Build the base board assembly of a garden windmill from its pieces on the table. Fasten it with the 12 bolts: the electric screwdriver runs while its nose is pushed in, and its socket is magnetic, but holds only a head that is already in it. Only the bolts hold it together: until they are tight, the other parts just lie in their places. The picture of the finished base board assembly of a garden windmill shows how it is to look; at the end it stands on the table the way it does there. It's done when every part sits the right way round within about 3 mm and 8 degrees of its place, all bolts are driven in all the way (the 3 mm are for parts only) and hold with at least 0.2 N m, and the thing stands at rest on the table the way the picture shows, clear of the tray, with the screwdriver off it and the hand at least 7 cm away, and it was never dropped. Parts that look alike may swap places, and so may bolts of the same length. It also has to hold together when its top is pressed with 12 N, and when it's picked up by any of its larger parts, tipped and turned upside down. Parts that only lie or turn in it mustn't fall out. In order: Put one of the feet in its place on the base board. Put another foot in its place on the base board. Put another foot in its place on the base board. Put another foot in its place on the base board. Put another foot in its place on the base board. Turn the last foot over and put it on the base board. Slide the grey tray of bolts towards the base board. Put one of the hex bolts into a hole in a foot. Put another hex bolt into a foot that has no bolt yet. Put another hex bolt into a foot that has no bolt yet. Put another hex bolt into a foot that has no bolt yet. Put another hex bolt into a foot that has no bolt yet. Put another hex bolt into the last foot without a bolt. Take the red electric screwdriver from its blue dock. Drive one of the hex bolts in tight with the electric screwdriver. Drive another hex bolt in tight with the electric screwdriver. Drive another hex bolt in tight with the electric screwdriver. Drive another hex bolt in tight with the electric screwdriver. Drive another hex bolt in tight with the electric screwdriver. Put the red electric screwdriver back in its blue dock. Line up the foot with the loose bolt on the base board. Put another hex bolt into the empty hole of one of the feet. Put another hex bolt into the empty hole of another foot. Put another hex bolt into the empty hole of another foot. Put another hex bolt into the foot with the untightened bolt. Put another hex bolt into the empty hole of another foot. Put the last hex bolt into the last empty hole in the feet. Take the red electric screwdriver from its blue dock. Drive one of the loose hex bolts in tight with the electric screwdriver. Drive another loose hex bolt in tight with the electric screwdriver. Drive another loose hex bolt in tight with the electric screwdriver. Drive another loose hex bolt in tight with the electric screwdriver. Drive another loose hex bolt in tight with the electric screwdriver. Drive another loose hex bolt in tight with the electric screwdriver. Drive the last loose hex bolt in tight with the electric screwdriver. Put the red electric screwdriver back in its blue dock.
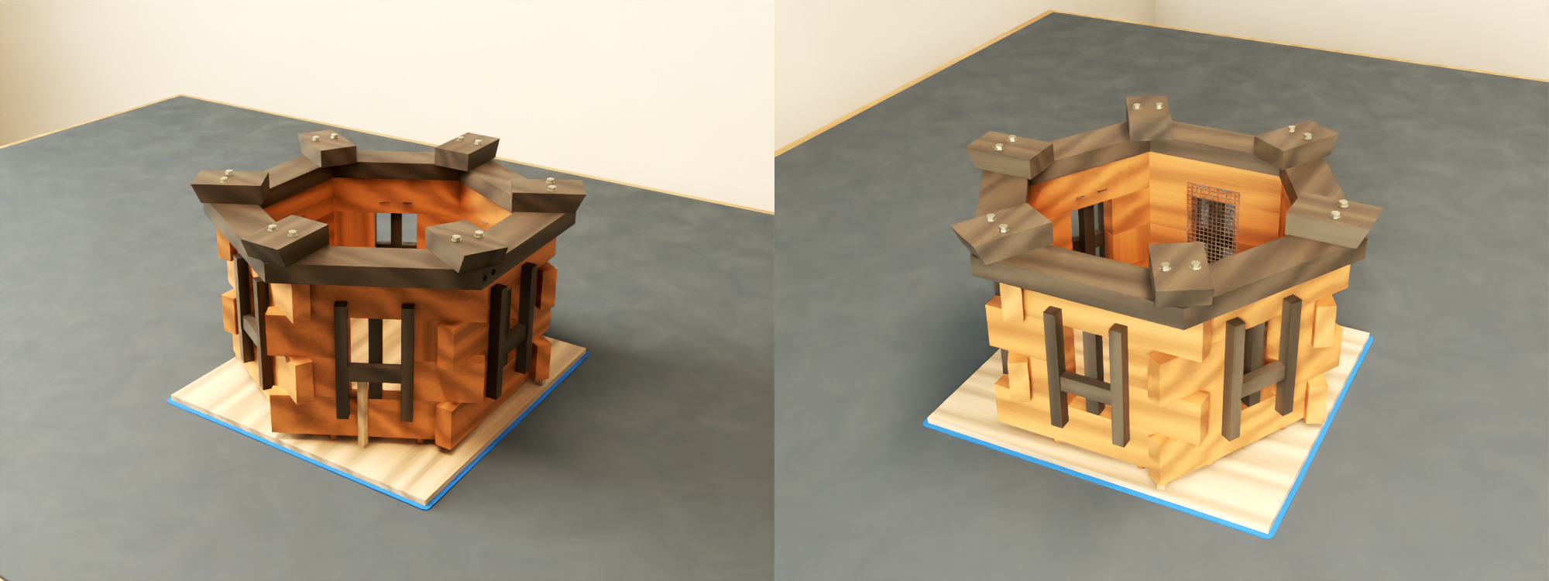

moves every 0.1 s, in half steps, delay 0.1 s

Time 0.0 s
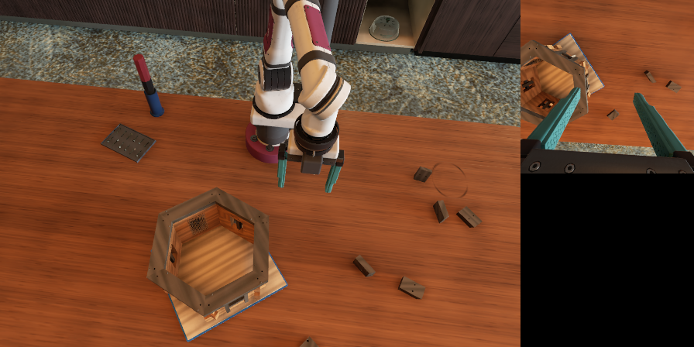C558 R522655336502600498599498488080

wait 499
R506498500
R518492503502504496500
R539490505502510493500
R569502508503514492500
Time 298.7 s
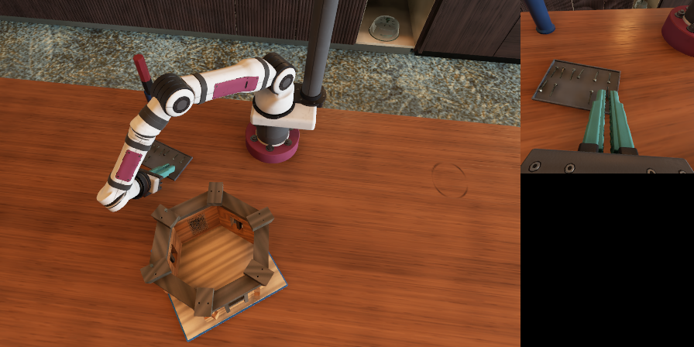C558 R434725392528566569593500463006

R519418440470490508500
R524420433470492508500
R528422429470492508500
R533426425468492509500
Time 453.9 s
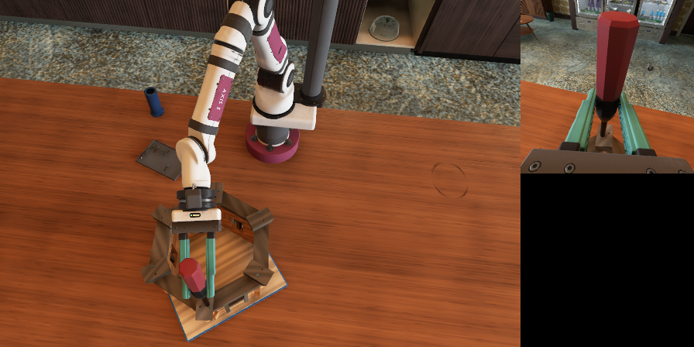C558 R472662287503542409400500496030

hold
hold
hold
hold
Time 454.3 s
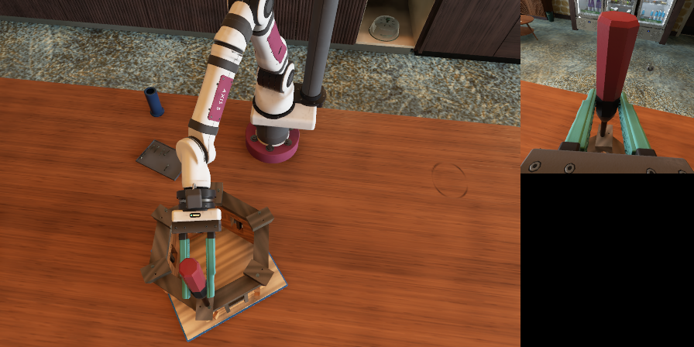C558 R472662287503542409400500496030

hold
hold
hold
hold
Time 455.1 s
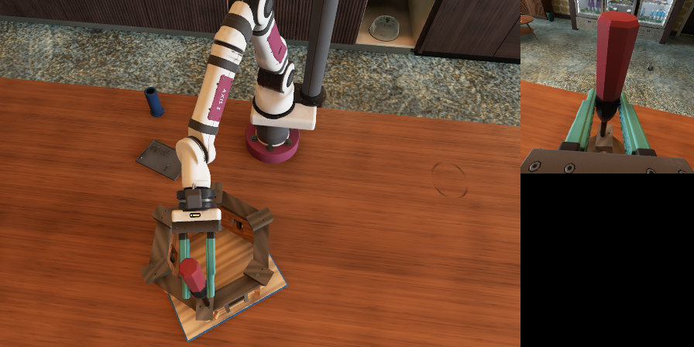C558 R472662287503542409400500496030

hold
hold
hold
hold
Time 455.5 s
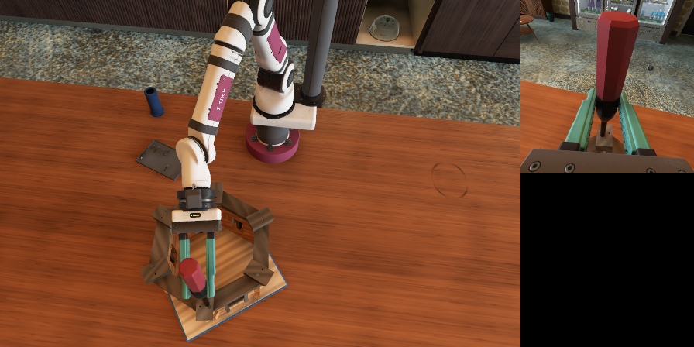C558 R472662287503542409400500496030

hold
hold
hold
hold
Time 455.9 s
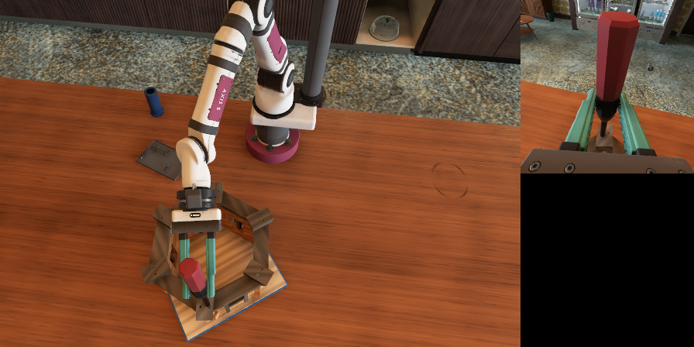C558 R472662287504542409400500496030

hold
hold
hold
hold
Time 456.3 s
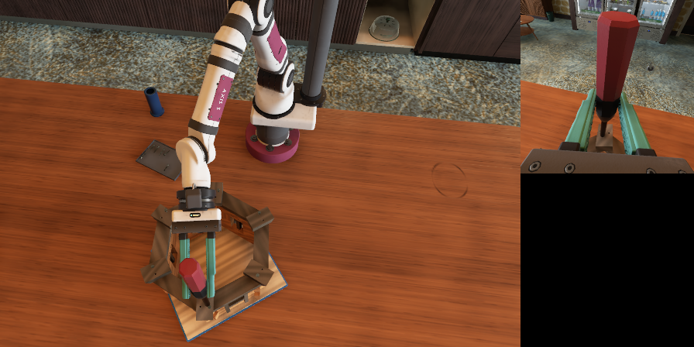C558 R472662287504542409400500496030

hold
hold
hold
hold
hold
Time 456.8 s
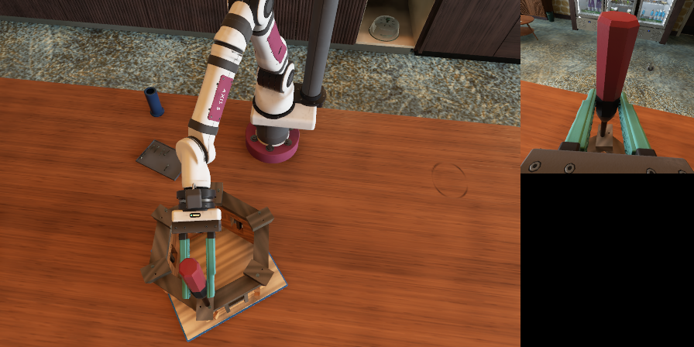C558 R472662287504542409400500496030

hold
hold
hold
hold
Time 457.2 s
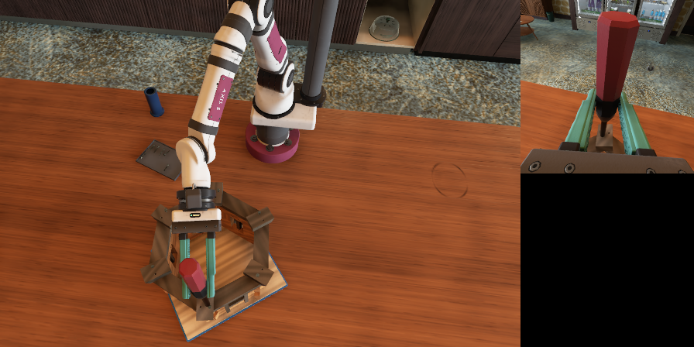C558 R472662287504542409400500496030

hold
hold
hold
hold
hold
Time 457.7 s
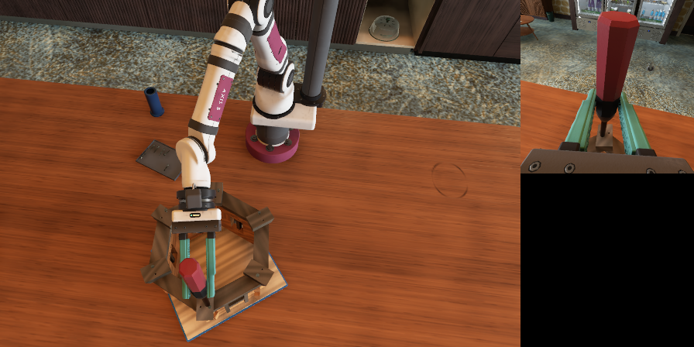C558 R472662287504542409400500496030

hold
hold
hold
hold
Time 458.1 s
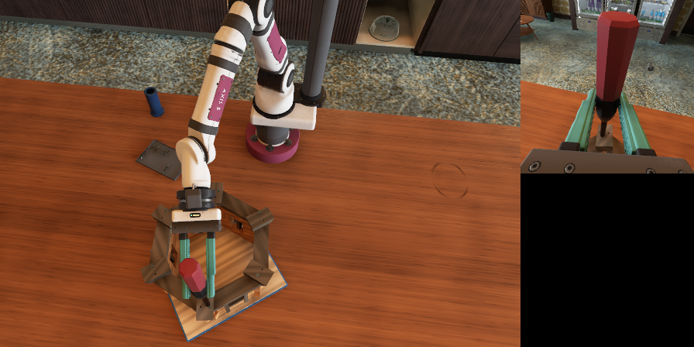C558 R472662287504542409400500496030

hold
hold
hold
hold
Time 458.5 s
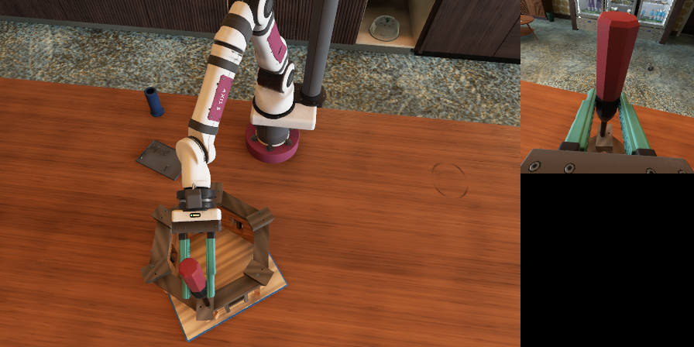C558 R472662287504542409400500496030

hold
hold
hold
hold
hold
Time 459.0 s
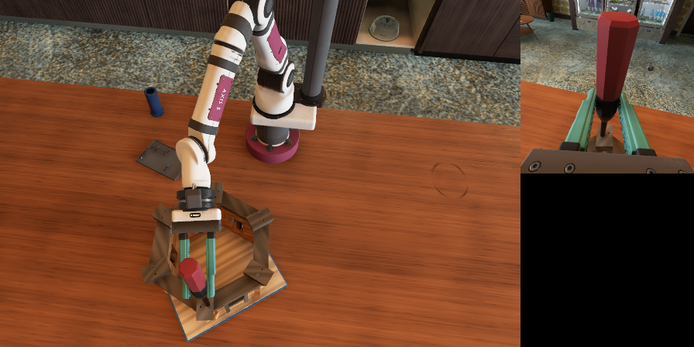C558 R472662287504542409400500496030

hold
hold
hold
hold
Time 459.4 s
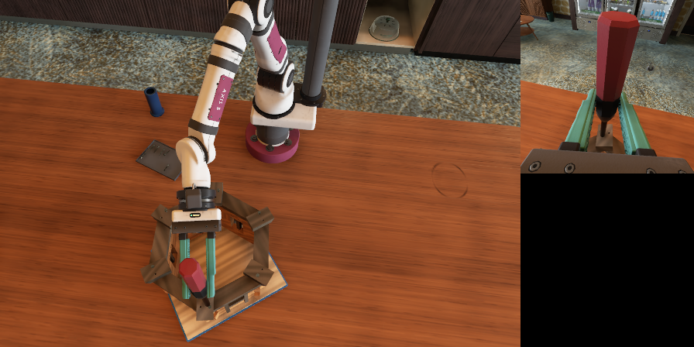C558 R472662287504542409400501496030

hold
hold
hold
hold
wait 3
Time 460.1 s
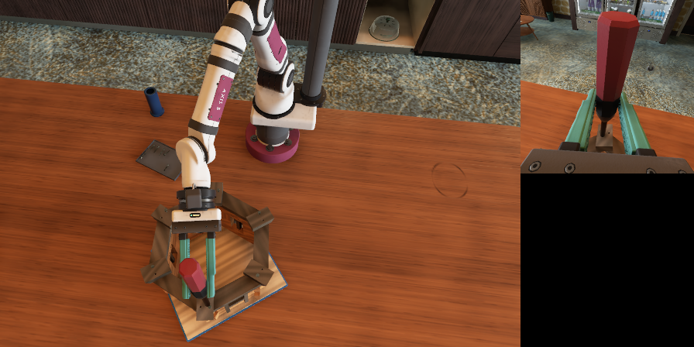C558 R472662287504542409400500496030

hold
hold
hold
hold
hold
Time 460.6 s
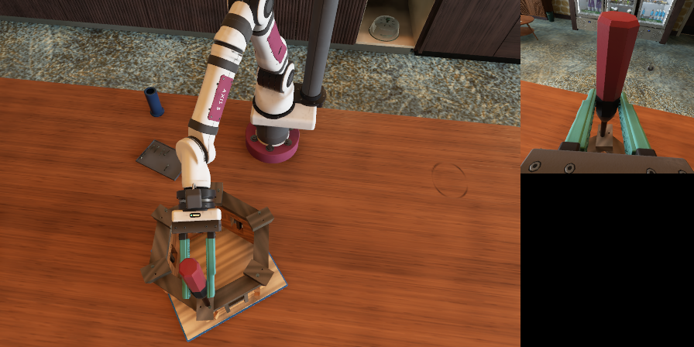C558 R472662287504542409400501496030

hold
hold
hold
hold
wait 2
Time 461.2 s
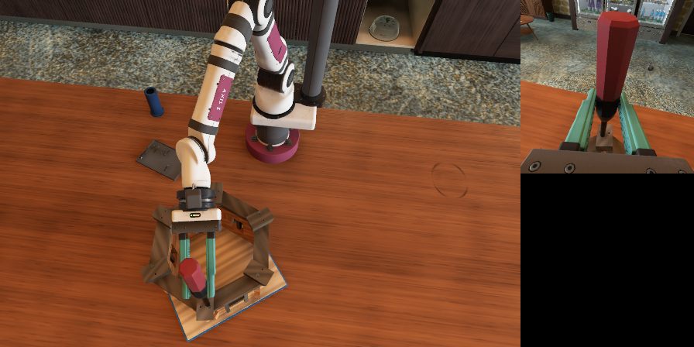C558 R472662287504542409400501496030

hold
hold
hold
hold
